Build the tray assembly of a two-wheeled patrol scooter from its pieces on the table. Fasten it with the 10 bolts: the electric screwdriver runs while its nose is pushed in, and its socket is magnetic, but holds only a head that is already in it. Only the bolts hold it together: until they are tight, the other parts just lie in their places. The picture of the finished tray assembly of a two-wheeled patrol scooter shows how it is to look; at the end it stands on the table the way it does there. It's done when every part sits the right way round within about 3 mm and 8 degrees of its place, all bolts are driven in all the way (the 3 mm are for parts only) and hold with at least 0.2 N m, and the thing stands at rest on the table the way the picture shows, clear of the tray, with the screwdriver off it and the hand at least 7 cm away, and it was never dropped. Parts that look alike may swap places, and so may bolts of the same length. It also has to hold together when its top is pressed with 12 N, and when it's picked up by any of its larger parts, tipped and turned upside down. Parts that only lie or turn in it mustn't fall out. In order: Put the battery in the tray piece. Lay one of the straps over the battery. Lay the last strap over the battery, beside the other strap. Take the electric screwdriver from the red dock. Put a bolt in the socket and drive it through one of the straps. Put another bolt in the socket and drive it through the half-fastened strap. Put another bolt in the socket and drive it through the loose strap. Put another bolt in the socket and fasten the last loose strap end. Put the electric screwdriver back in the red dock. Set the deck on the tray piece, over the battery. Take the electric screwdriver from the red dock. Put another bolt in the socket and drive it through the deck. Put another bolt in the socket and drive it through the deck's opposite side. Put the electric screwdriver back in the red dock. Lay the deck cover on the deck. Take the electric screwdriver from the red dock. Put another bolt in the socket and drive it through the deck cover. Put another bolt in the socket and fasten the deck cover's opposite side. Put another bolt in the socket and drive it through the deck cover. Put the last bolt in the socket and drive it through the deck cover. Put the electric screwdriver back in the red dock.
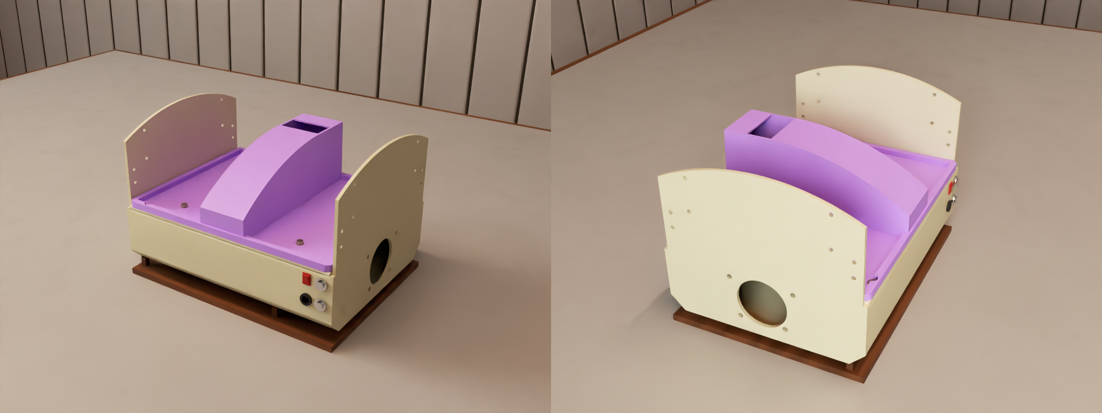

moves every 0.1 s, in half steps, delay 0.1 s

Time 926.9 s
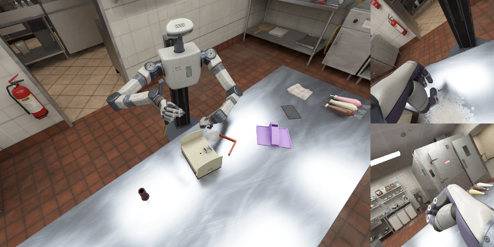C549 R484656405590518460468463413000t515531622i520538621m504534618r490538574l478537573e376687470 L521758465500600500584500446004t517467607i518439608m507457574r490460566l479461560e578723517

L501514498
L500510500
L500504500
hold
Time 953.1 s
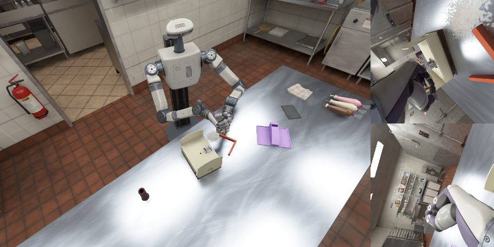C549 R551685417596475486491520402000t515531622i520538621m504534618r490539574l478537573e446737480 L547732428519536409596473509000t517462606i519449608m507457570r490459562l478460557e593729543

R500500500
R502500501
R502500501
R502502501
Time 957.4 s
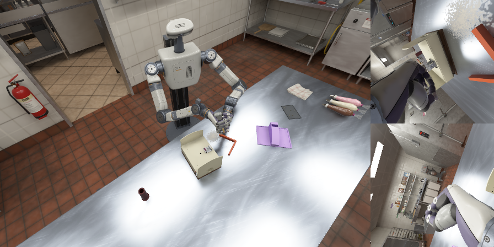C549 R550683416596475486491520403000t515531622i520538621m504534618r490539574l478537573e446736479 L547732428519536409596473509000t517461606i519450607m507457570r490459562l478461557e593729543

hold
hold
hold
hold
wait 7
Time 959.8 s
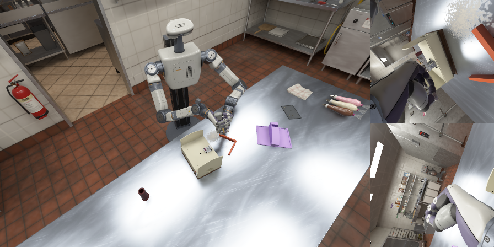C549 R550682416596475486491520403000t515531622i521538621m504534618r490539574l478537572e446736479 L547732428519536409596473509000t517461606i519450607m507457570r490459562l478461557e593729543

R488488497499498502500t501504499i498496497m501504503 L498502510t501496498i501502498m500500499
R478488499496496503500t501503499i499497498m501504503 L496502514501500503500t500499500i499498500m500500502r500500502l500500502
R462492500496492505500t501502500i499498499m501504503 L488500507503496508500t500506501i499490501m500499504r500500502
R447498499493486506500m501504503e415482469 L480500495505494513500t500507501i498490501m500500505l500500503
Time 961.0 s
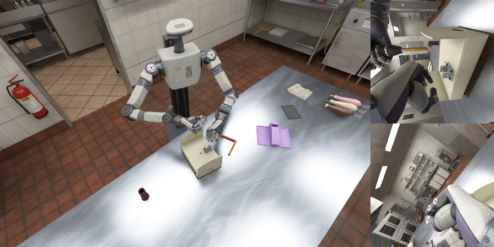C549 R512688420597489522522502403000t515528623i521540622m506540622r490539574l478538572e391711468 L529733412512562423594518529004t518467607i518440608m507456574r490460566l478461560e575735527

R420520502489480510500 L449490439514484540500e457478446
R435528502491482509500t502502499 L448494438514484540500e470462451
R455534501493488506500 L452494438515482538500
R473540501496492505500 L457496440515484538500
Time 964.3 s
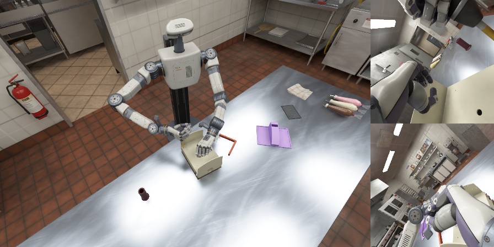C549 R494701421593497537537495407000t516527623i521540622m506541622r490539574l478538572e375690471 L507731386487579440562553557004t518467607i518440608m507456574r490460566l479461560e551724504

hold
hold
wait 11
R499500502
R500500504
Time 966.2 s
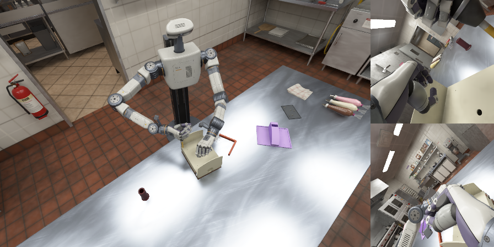C549 R494702421593497537537495407000t516527623i521540622m506541622r490539574l478538572e375691471 L507731386487579440562553557004t518467607i518440608m507456574r490460566l479461560e551724504

R500502500
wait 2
R500500500
hold
R501502503
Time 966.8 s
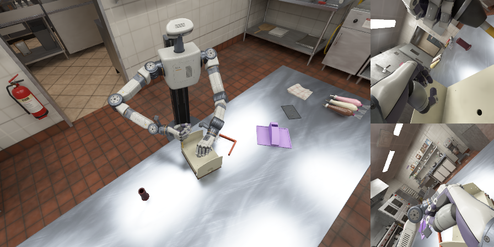C549 R494703421593497537537495407000t516527623i521540622m506541622r490539574l478538572e375691471 L507731386487579440562553557004t518467607i518440608m507456574r490460566l479461560e551724504

hold
R500500500499500502500
hold
hold
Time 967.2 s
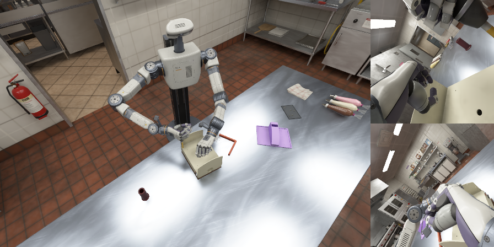C549 R494703421593497537537495407000t516527623i521540622m506541622r490539574l478538572e375691472 L507731386487579440562553557004t518467607i518440608m507456574r490460566l479461560e551724504

hold
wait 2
R499498502497500501500
hold
hold
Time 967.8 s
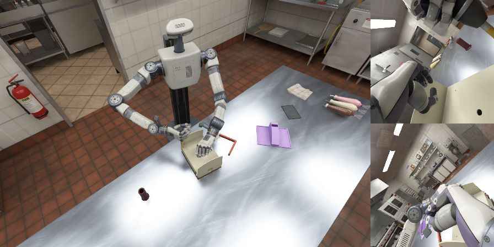C549 R494703421593497537537495407000t516527623i521540622m506541622r490539574l478538572e375691472 L507731386487579440562553557004t518467607i518440608m507456574r490460566l479461560e551724504

hold
R502500501
hold
hold
R500500500
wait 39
R501500503
hold
R501500503
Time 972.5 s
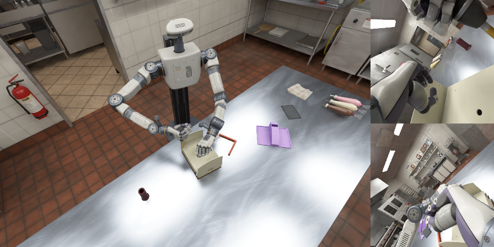C549 R494703421593498537537495407000t516527623i521540622m506541622r490539574l478538572e375691472 L507731386487579440562553557004t518467607i518440608m507456574r490460566l479461560e551724504

R500502504
hold
hold
R501496503
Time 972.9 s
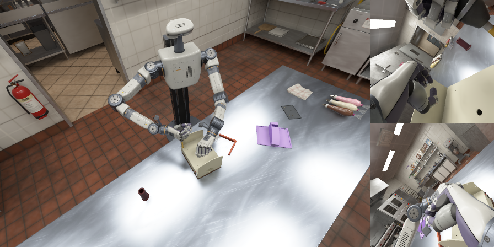C549 R494704422593498537537494407000t516527623i521540622m506541622r490539574l478538572e374692472 L507731386487579440562553557004t518467607i518440608m507456574r490460566l479461560e551724504

hold
R499498502
R501500498502500501500
R500500496
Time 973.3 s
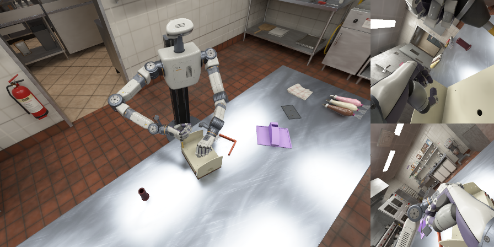C549 R494703422593498537537494407000t516527623i521540622m506541622r490539574l478538572e374692472 L507731386487579440562553557004t518467607i518440608m507456574r490460566l479461560e551724504

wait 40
R500500500
hold
hold
R499500502
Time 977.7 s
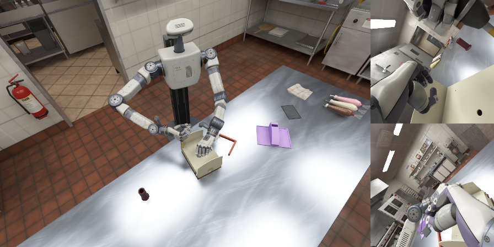C549 R494704421593497537537495407000t516527623i521540622m506541622r490539574l478538572e375692472 L507731386487579440562553557004t518467607i518440608m507456574r490460566l479461560e551724504

hold
R500502500
R502502501
hold
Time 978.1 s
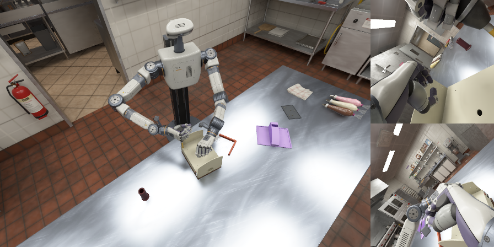C549 R494704421593497537537495407000t516527623i521540622m506541622r490539574l478538572e375692472 L507731386487579440562553557004t518467607i518440608m507456574r490460566l479461560e551724504

R502500501499500502500
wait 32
R500502500
R501504503
R502506501
R500508500
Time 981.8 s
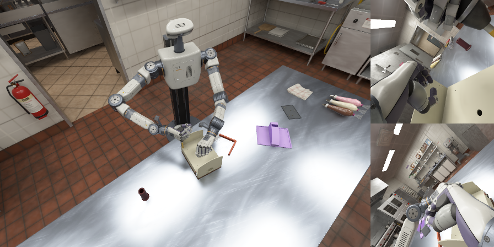C549 R494704422593498537537495407000t516527623i521540622m506541622r490539574l478538572e375692472 L507731387487579440562554557004t518467607i518440608m507456574r490460566l479461560e551724504

R501510498
R501512498
R500512500
R500512500
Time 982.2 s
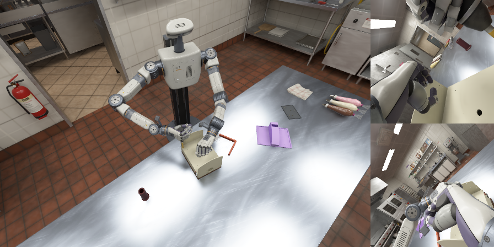C549 R494705422593499538537495407000t516527623i521540622m506541622r490539574l478538572e375692471 L507731387487579440562554557004t518467607i518440608m507456574r490460566l479461560e551724504

R500512500
hold
R499512497
R499512497
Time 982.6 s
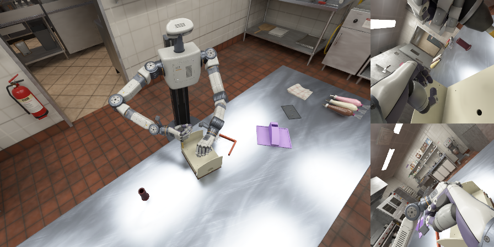C549 R494706422593499538537494407000t516527623i521540622m506541622r490539574l478538572e375692471 L507731387487579440562554557004t518467607i518440608m507456574r490460566l479461560e551724504

hold
R499512497
R499512497
Rt500502500
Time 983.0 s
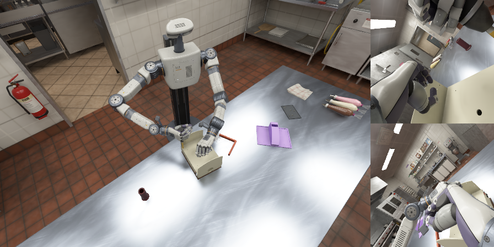C549 R494706422593500538538494407000t516527623i521540622m506541622r490539574l478538572e375692471 L507731387487579440562554557004t518467607i518440608m507456574r490460566l479461560e551724504

hold
hold
hold
hold
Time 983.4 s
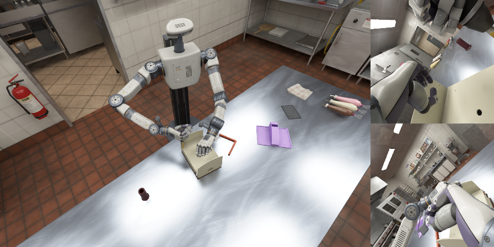C549 R494706422593500538538494408000t516527623i521540622m506541622r490539574l478538572e375692471 L507731387487579440562554557004t518467607i518440608m507456574r490460566l479461560e551724504

hold
hold
hold
hold
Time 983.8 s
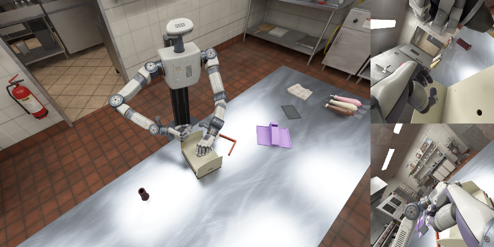C549 R494706422593499538538494408000t516527623i521540622m506541622r490539574l478538572e375692471 L507731387487579440562554557004t518467607i518440608m507456574r490460566l479461560e551724504

hold
R498512499
hold
hold
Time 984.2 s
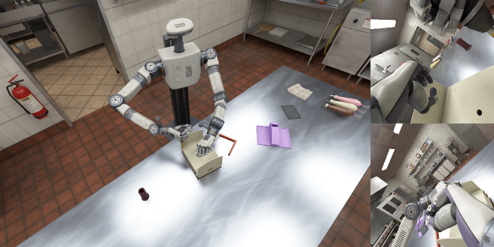C549 R494706422593499538538494408000t516527623i521540622m506541622r490539574l478538572e375692471 L507731387487579440562554557004t518467607i518440608m507456574r490460566l479461560e551724504

hold
hold
R498508499
hold
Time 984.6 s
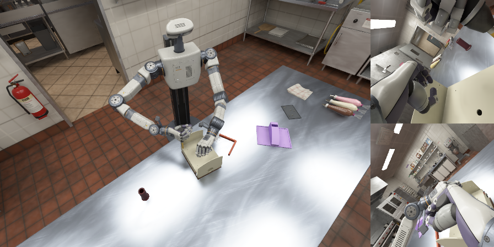C549 R494706422593499538538494408000t516527623i521540622m506541622r490539574l478538572e375693471 L507731387487579440562554557004t518467607i518440608m507456574r490460566l479461560e551724504

R499508497
hold
R501510498
hold
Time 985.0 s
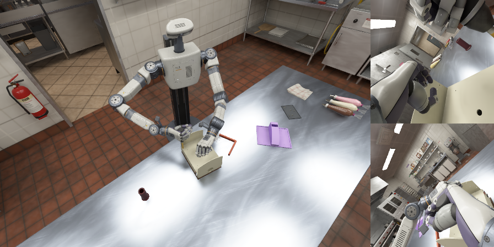C549 R494706422592499538538494408000t516527623i521540622m506541622r490539574l478537572e375692471 L507731387487579440562554557004t518467607i518440608m507456574r490460566l479461560e551724504

hold
hold
hold
hold
hold
hold
hold
hold
hold
R501510498
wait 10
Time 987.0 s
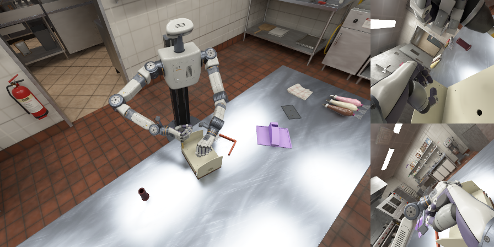C549 R495706422593500538538494407000t516527623i521540622m506541622r490539574l478537572e375692471 L507731387487579440562554557004t518467607i518440608m507456574r490460566l479461560e551724504

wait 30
R499506497
R497502496
R496496498
R496490500
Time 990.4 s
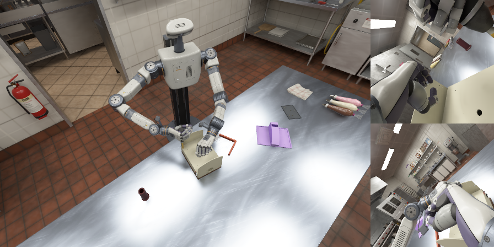C549 R494706422593499538537495407000t516527623i521540622m506541622r490539574l478537572e375692471 L507731387487579440562554557004t518467607i518440608m507456574r490460566l479461560e551724504

R496484498
R496476498
R497478501
R501486503
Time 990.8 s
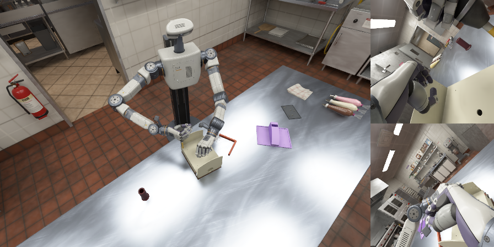C549 R494703421593497537537495407000t515527623i521540622m506541622r490539574l478537572e374691472 L507731386487579440562553557004t518467607i518440608m507456574r490460566l479461560e551724504

hold
hold
hold
hold
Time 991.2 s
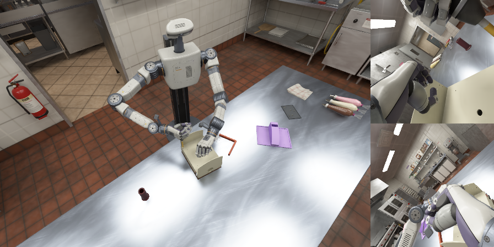C549 R494701422593497537537495407000t515527623i521540622m506541622r490539574l478537572e374690472 L507731386487579440562553557004t518467607i518440608m507456574r490460566l479461560e551724504

hold
hold
hold
hold
hold
Rt501502500
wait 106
R499496502t501511497i498496498m499497498
R501488503t502521493i497492495m499493495
R502480501496504503500t503522493i496491495m499492495
R498472499496510505500t503518494i496490494
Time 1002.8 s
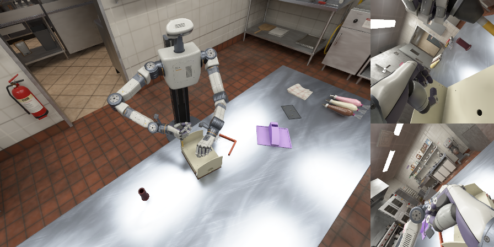C549 R494700422593497537537495407000t515531622i521540622m505538620r490539574l478537572e374690472 L507731386487579440562553557004t518467607i518440608m507456574r490460566l479461560e551724504

R495464496495516506500i496489493
R494454493493524506500
R496452494496528505500
R494460495498530504500
